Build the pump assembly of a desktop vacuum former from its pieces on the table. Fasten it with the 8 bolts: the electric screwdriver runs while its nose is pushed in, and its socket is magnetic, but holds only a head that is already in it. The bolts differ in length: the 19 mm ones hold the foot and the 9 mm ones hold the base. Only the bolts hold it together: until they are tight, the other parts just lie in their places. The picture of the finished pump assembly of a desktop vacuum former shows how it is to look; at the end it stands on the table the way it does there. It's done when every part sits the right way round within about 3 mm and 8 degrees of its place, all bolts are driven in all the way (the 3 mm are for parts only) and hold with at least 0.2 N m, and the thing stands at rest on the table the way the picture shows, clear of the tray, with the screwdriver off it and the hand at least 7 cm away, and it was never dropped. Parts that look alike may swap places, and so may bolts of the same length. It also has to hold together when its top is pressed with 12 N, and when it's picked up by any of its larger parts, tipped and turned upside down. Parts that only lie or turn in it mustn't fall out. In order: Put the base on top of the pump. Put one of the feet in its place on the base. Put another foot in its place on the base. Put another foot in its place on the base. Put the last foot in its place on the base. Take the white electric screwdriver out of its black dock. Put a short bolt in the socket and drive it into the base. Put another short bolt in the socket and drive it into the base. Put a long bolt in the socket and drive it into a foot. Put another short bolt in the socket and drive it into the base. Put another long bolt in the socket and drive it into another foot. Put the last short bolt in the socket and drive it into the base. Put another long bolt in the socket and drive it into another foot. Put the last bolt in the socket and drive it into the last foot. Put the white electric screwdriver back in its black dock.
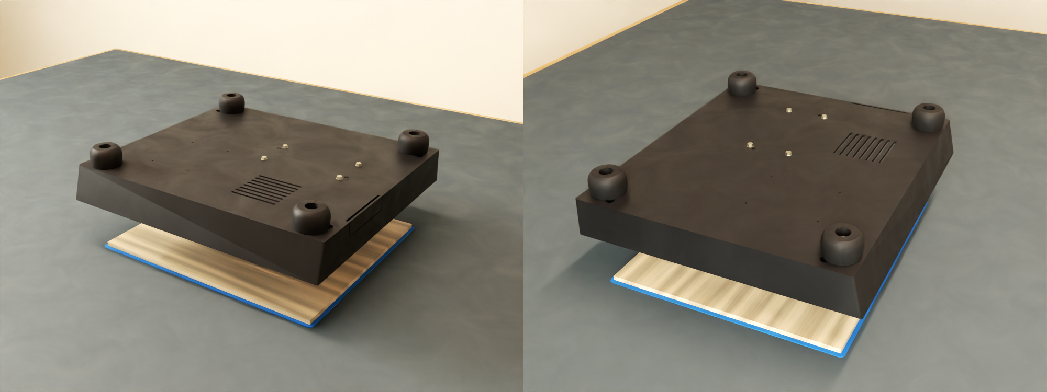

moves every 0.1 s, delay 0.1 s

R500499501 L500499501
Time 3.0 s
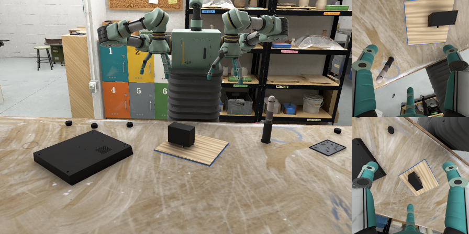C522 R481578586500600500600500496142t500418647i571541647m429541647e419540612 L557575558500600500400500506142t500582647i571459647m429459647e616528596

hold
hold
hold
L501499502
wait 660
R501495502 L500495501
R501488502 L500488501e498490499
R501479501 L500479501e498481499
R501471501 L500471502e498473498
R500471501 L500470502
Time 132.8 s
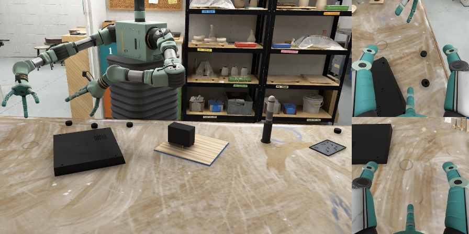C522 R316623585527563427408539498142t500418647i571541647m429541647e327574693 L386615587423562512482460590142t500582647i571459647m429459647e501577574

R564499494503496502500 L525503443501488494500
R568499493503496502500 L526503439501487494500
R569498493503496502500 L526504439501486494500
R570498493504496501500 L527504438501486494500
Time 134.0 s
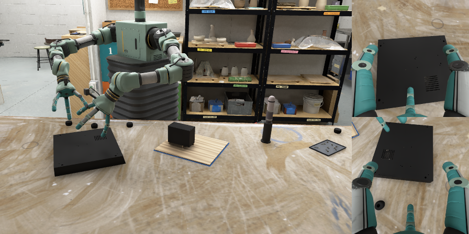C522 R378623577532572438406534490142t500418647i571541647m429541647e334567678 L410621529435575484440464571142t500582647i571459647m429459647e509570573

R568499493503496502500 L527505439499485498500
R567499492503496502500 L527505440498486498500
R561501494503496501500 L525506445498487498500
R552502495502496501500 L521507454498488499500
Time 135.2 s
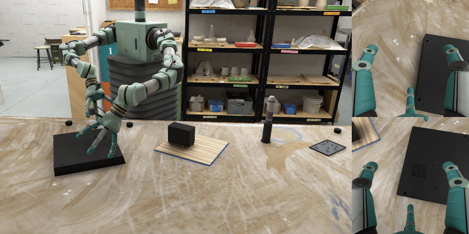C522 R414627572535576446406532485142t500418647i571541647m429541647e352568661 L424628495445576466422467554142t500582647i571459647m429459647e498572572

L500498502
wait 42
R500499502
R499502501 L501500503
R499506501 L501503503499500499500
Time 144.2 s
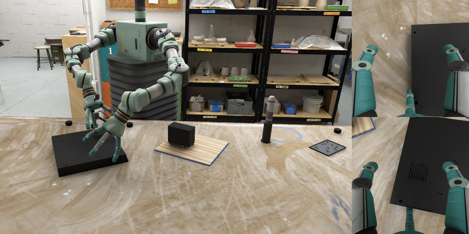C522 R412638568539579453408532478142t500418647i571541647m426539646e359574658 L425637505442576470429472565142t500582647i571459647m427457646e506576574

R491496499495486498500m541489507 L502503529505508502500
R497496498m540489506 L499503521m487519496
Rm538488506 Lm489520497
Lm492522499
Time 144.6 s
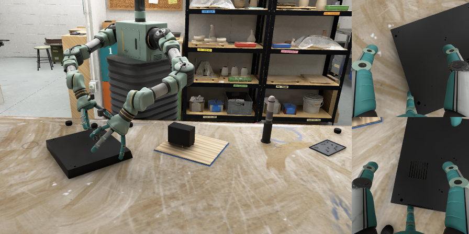C522 R407639569545579459412532465142t500418647i571541647m431541647e359575658 L427637512439576478439473574142t500582647i571459647m420454642e511576575

Lm495523501
Rm535486505 Lm497524502
Rm534485506 Lm499525503
Rm533485506 Lm500526504
Rm532485506 L494502509m502527504
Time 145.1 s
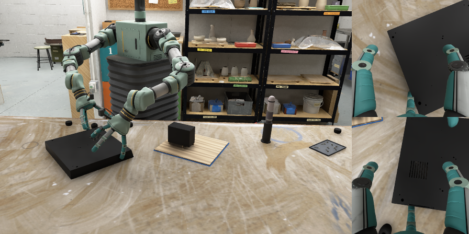C522 R406639568546579459412532463142t500418647i571541647m432543647e359575659 L428637513440577479439473575142t500582647i571459647m420455642e511575576

Rm531484506 Lm503527504
Lm504528504
Rm530484506 Lm505528505
Lm506529505
Rm529484506 Lm507529505
Lm508530505
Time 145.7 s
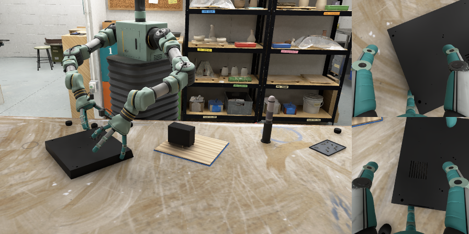C522 R406639568545579459412531463142t500418647i571541647m432542647e359575659 L429637513440577479439473574142t500582647i571459647m423457644e511575576

Rm528484506 Lm509530505
Lm509530505
Rm528484506 Lm510531505
Rm527484506 Lm511531505
Lm511531505
Lm512531505
Rm528485506
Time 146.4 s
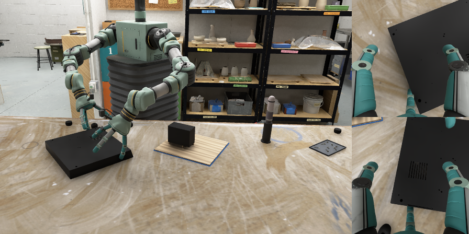C522 R406638568546579459412531463142t500418647i571541647m429540647e358575659 L429638513441578479438473574142t500582647i571459647m426458645e511575576

Lm512531505
hold
Rm529486507
hold
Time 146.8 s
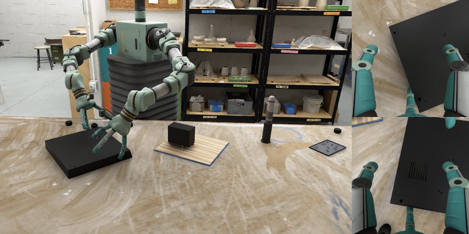C522 R406638568545579459412531463142t500418647i571541647m428540646e358575659 L429638513440577479438473574142t500582647i571459647m429460647e511575576

Rm530486507
Lm508529503
Rm531487507 Lm508528503
Lm507528503
Rm532487507
Lm506527503
hold
Rm532487507 Lm505527503
Lm505527502
Rm533487507
Lm504527502
Lm504526502
Rm533487507 Lm503526502
hold
Rm534487507
Lm502525502
hold
Rm534487507
R507497499 L492499508m501525502
R506497500 L494500506
R504498501m535487507 L496500505
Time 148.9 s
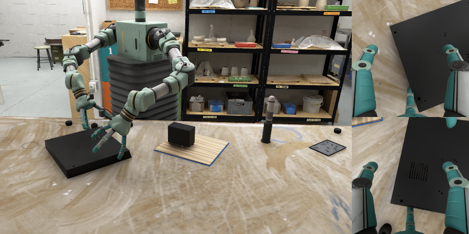C522 R406638568545579459412531464142t500418647i571541647m428541646e358575659 L428638513440577478439473574142t500582647i571459647m431460647e511576576

R502499503 L498501503
R500500505 L500501501m501524501
R499500506 L501501500m500522501
R498500506m529488506 L502501499
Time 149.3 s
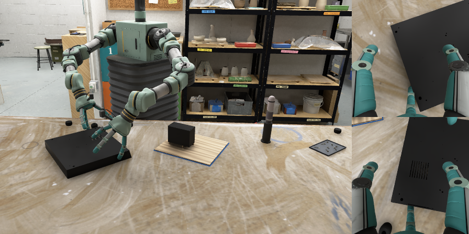C522 R405639570546579459413532463142t500418647i571541647m433540648e357575660 L429638512440577479438472574142t500582647i571459647m430463648e511576576

R498500507m525490505 L503501498m499518500
R497501507m522491504 L504501497m497516499
R496500509m517493503 L506500495m497512499
R495500510m513495502 L507499493m496508499
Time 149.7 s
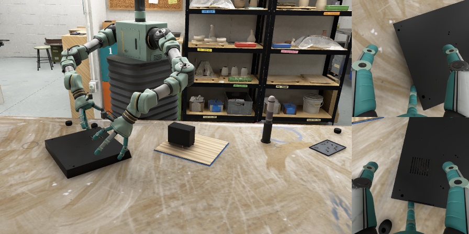C522 R404640572546578458413532463139t500418647i571541647m441536651e354576662 L431638511439577479438471573142t500582647i571459647m431471649e511576576

R494499511m507497501 L508499492502499501500m496503499
R493498511m502499500 L508498493m496498499
R495498509m495502499 Lm498492499
Rm485506496 Lm500486499
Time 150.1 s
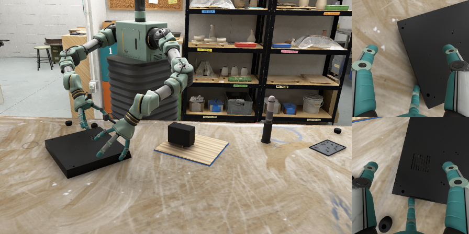C522 R402640574547577457413532462133t500418647i571541647m450532653e351577665 L433639508438576480438468572142t500582647i571459647m427478648e509577576

Rm482507495 L501498500m501487499
Rm485506495 Lm502490499
Rm491504497 Lm502493500
hold
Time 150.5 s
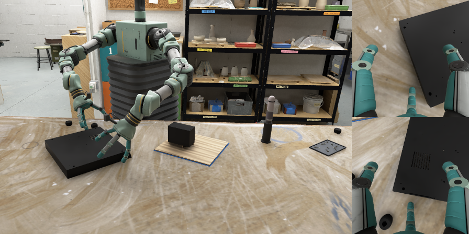C522 R401640575548577457414532461142t500418647i571541647m434539648e350577666 L434639507438576481438468571142t500582647i571459647m428463647e509577575

hold
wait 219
R500498502 L500497502
R500494502 L500493501
R499489503 L501488500
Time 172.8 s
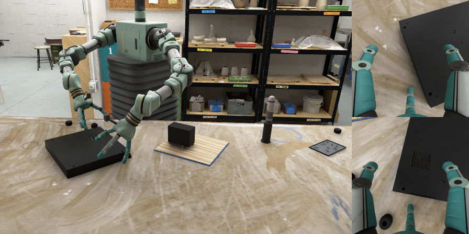C522 R401640575548577457414532461142t500418647i571541647m429541647e350577666 L434639507438576480438468571142t500582647i571459647m429459647e509577575

R497478505 L503477498
R495469506 L504466496500499500500
R488461500497504498500 L495461489500491499500
R479458491495508497500 L483463481501482498500
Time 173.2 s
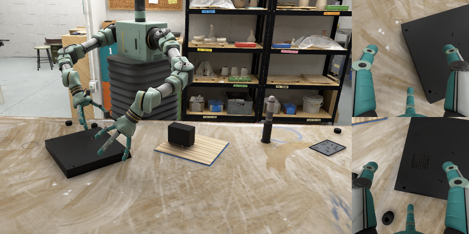C522 R400635576548577457413532462142t500418647i571541647m429541647e348574666 L435634505438576480438468571142t500582647i571459647m429459647e510574575

R469465478492514494500 L471474474501473498500
R462474468490517492500 L463484470500468499500
R462486466489518491500 L462494471499467500500
R467494469490515491500 L466499474498471501500
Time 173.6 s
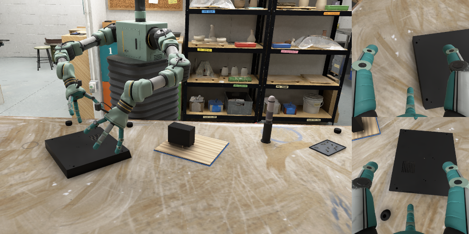C522 R392624570546571446411534470142t500418647i571541647m429541647e344571669 L428625498446578468422469554142t500582647i571459647m429459647e503570572

R477501480492511494500 L476504483498479502500
R488506490 L487507491
L496507498
R500503500 L500504501499498500500
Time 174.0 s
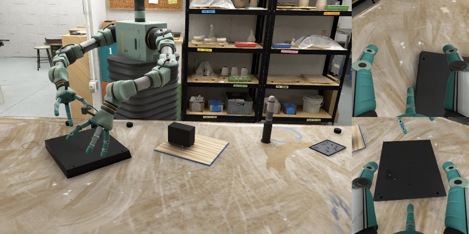C522 R383623562543563435410539478142t500418647i571541647m429541647e345576669 L419626490455577455411468534142t500582647i571459647m429459647e492571571

hold
hold
hold
hold
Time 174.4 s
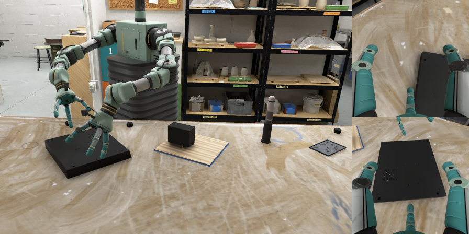C522 R383625561542562434410539479142t500418647i571541647m429541647e346577669 L419627490456576453411468531142t500582647i571459647m429459647e491571571

hold
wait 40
L500499503
R500501503500500499500 L499501503
R500506503 L499506504
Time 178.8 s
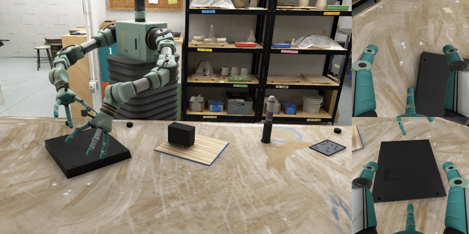C522 R383625561542562434410539479142t500418647i571541647m429541647e346577669 L419628490456576453411468532142t500582647i571459647m429459647e491571571

R500512503 L499511503
R501517502 L499516503
R502519501 L499518503
R503519500 L499518504
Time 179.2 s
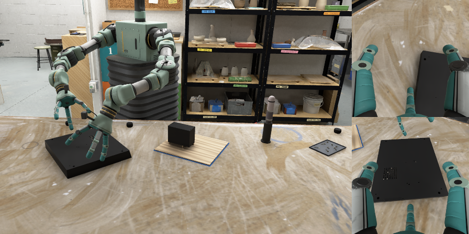C522 R383627561543561434411539479142t500418647i571541647m429541647e347579669 L418630490456576453411468532142t500582647i571459647m429459647e490573571

R504515498 L498514506
R505510496 L496510509
R506505495 L494505511
R507501494 L493501512
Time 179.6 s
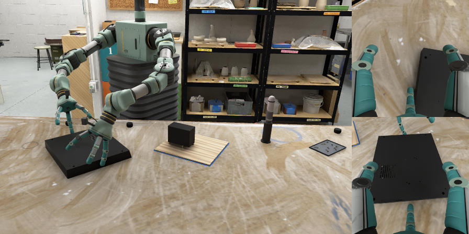C522 R384634560543562434411539479142t500418647i571541647m429541647e350583668 L418636491456576453411468532142t500582647i571459647m429459647e489576572

R507499493 L493498512
R508498493 L493498512
R508498493 L492498513
R508498493 L491499513m497503499
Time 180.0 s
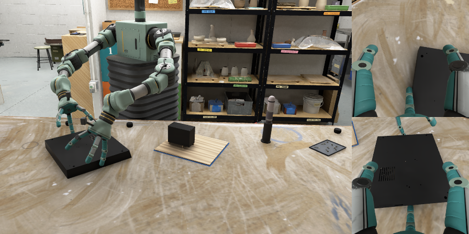C522 R386635557543562434410539479142t500418647i571541647m427543646e353583666 L416637494456576452411469532142t500582647i571459647m432456647e490576572

R508499494m505497502 L492499511m494505498
R507499495m507495504 L492500509m490507498
Rm510493505 Lm487508497
Rm513492507 Lm485509497
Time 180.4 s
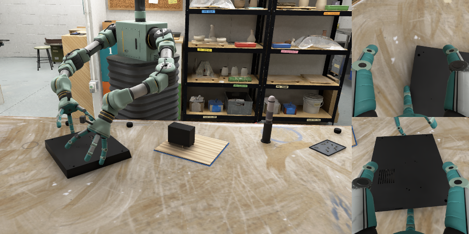C522 R387634555542563435410539480142t500418647i571541647m421546642e356582663 L415637496457576452411470533142t500582647i571459647m439453648e490576572

Rm515491508 Lm484510497
Rm517490508 Lm482510496
Rm519489509 Lm481511496
Rm521488509 Lm481512495
Rm522487509 Lm480513495
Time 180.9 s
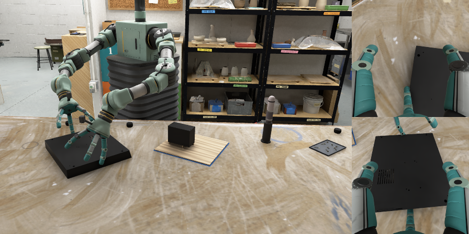C522 R387635555541564435410538481142t500418647i571541647m421545642e356582662 L415637496456576452411471534142t500582647i571459647m436453647e490576572

Rm524487510 Lm480513494
Rm525486510 Lm479513494
Rm526486510 L494501508m478513494
Rm528485510 Lm477513493
Rm529485510 Lm477514493
Rm530484510 Lm477514493
Rm531484510 Lm478513493
Rm532483510 Lm477513492
Rm533483510
Rm533483510 Lm477514492
Rm534483509 Lm476514491
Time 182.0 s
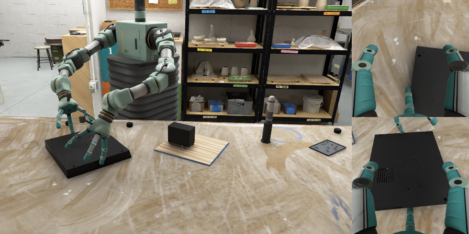C522 R386635556541565436410538481142t500418647i571541647m424543644e356581663 L415636495456576452411471535142t500582647i571459647m433455647e490576572

Rm535482509 Lm476515491
Rm536482509 Lm476515491
Rm536482509 Lm475515490
Rm537481509 Lm475516490
Rm538481509 Lm474516490
L492501510m474516490
R509491497m539480508 L492497510m475516490
R509485497 L492491510m476517490
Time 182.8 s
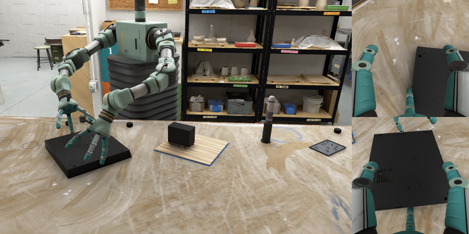C522 R386635556541566436409538482142t500418647i571541647m426543645e356581663 L415636495456576451411472536142t500582647i571459647m429457646e490576572

R510475497m539478508 L492481510m478518491
R513463497m539475508 L492469511m483518493
R518453501m538472508 L495457515504500504500m488520496
R524446505m538470508 L501450521504506503500m491522497
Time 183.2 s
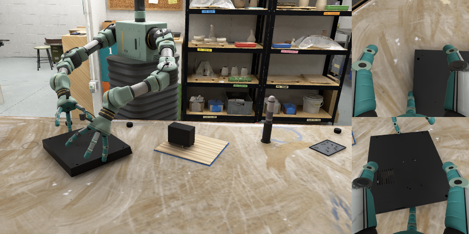C522 R385631556540566436409537481142t500418647i571541647m429549645e354578663 L416633495457576452411472536142t500582647i571459647m419455641e493574572

R533446510m537468508 L510450529504514503500m492523498
R540449514m537467508 L518453537504520503500m494523499
R546453518m536466508 L525457543505525503500m495524500
R548455521m536466507 L528458546505528503500m497524502
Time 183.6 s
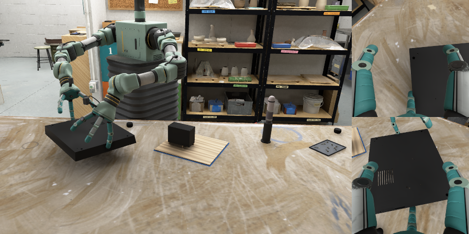C522 R390617559540565436409537481142t500418647i571541647m430547645e348568665 L421619501450576459417473549142t500582647i571459647m420456641e503566571

R549457522m537468507 L531459548505529503500m499526503
R548459521m535469506 L531460548505529503500m502527504
R544463519 L529463545505527503500m506529506
R538467516m532472505 L525467540505523503500m510530508
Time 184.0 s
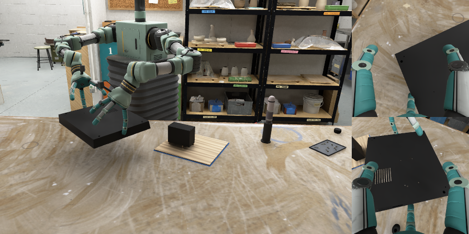C522 R403604566540565436409537481142t500418647i571541647m432540648e344559665 L432607513441577478438474574142t500582647i571459647m415454639e519560575

R530474512m531474505 L518474532505517503500m513531509
R522481507m530475505 L510481525505511503500m516533510
R515488503m529477505 L502488518505506503500m520534511
R511491500m528478505 Lm522535511
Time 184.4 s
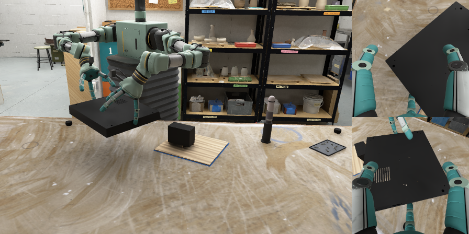C522 R412597571541565436409537481142t500418647i571541647m433537649e344554665 L441599522438578493457473586142t500582647i571459647m414455639e526556578

Rm528479505 Lm525536511
Rm528479505 L494496508m526536510
R508495498m528479505 L493496508m528536510
Rm527479505 Lm528535509
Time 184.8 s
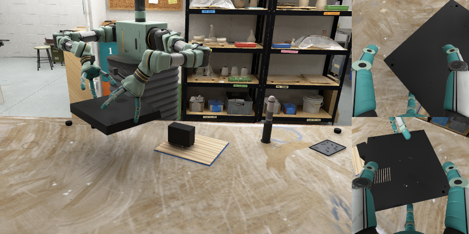C522 R412596571541565436409538481142t500418647i571541647m431538648e344553665 L442598523438578496461473588142t500582647i571459647m419458642e527556578

Rm528479506 Lm528534508
Rm529479506 Lm527533507
Lm525533506
hold
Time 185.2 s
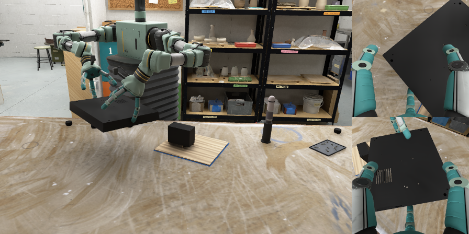C522 R413596571541565436409538481142t500418647i571541647m428540646e344553665 L443598523438578496460473588142t500582647i571459647m429459647e527556578

hold
Lm517533503
Rm532478508 Lm515533503
Rm533478508 Lm514533503
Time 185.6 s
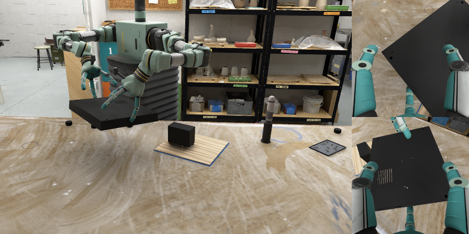C522 R413596571541565436409538481142t500418647i571541647m427541646e344553665 L442598523437578495460473588142t500582647i571459647m435459648e527556578

Lm512532503
Rm534477508 Lm511532503
Rm534476508 Lm510532502
Rm535476508 Lm509532502
